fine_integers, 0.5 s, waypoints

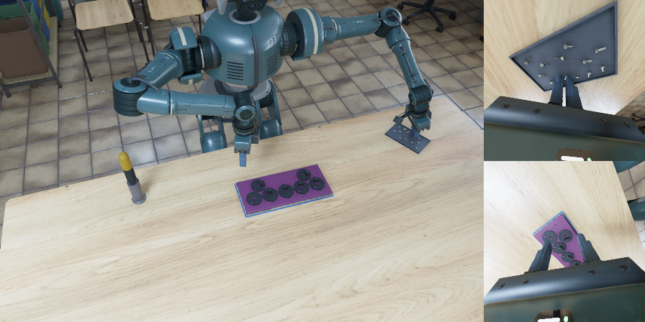R 366 -109 159, 1 1 -100, -91 42 0, 51. L 341 613 17, 5 29 -96, -98 19 0, 7. Base. Camera 1074 -352 1031, -61 20 -77, 31 95 1
36550,-10908,15911,-16857,26354,44,5054,34065,61304,1738,-18507,22333,2792,697,0,0,0

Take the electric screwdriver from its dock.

35074,-21596,20389,-23730,20533,0,5054,34060,61363,1497,-18510,22340,2817,854,5,2,0
